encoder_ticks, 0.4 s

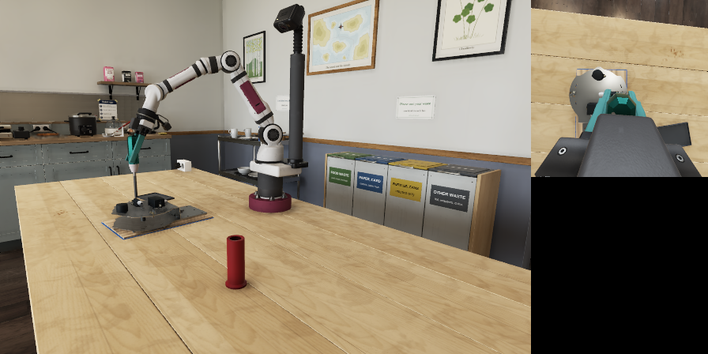R joints 22 25 94 3 45 -44, 483 -157 216, 41 0 -91, 0 -100 0, 31. Camera 809 1027 377, -60 -78 -19, -80 61 1
2303,2333,3120,2078,2561,1549,31

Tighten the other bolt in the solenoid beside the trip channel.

2302,2333,3123,2076,2559,1551,0
